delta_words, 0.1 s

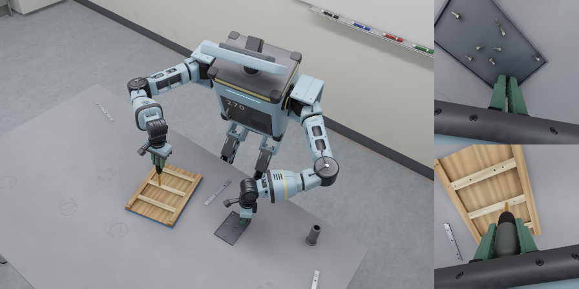R -165 1280 1171, 0 100 0, -88 0 48, 31. L 212 1435 1004, 0 100 0, 6 0 100, 6. Base. Camera 2212, 5 70 71, 100 -7 0

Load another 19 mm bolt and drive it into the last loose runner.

R down 1 tipaway 0 close 31 L left 2 up 5 near 1 close 3 B500500500
